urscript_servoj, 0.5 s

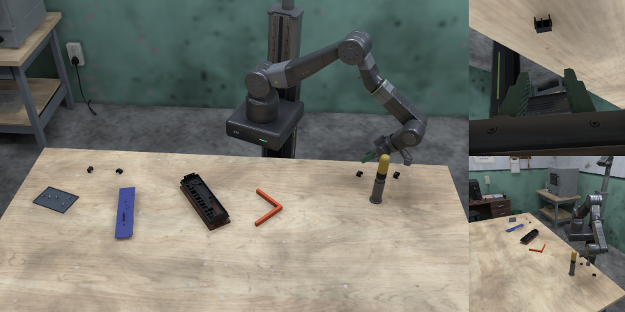R joints -87 64 60 1 96 6, 143 489 100, -6 -64 -76, 99 -15 4, 39. Torso joints 459. Base. Camera 1696 739 1344, -68 -37 -64, -46 89 -2
servoj([-1.5217, 1.1117, 1.0455, 0.0257, 1.6782, 0.1093])
rq_move(165)
set_torso([0.459])
set_base([0.000, 0.000, 0.0000])

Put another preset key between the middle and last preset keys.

servoj([-1.5147, 1.2551, 0.9538, 0.0346, 1.7119, 0.0389])
